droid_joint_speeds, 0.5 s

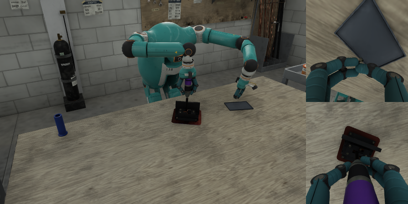R joints 106 57 -73 91 99 -90 -21, 531 -143 165, -5 4 -100, 21 98 3, 20, tips 0 -19 145, 12 15 146, -12 20 145. L joints 93 55 -75 76 -82 90 -23, 531 230 44, -26 -1 -97, 44 -89 -11, 0, tips 0 6 128, 12 -5 130, -12 -4 130. Torso joints 419. Base. Camera 1411 -722 664, -81 35 -47, 41 91 -3

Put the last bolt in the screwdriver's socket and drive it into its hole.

[0.00, 0.00, 0.00, 0.00, 0.00, 0.00, 0.00, 0.96, 0.000, 0.000, 0.000, 0.000, 0.000, 0.000, 0.000, 0.000, 0.000, 0.00, 0.01, 0.00, 0.01, 0.00, 0.00, 0.00, 1.00, 0.000, 0.000, 0.000, 0.000, 0.000, 0.000, 0.000, 0.000, 0.000, 0.000, 0.000, 0.000, 0.000]
